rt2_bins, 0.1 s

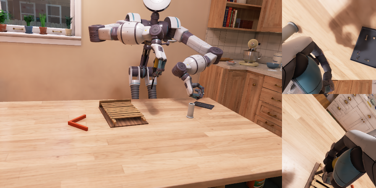R 796 -216 279, -8 -22 -97, 99 6 -10, 20, tips 22 39 153, 34 78 154, 9 80 154. L 734 198 119, 33 92 -22, -50 36 79, 0, tips 24 -48 133, 29 -65 136, 9 -56 79. Base. Camera 2050 -702 539, -91 30 -29, 29 96 8

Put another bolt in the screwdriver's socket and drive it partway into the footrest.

0 129 143 131 131 128 125 245 128 128 128 128 128 128 128 128 128 131 125 130 125 114 126 255 128 128 128 128 128 128 128 128 128 128 128 128
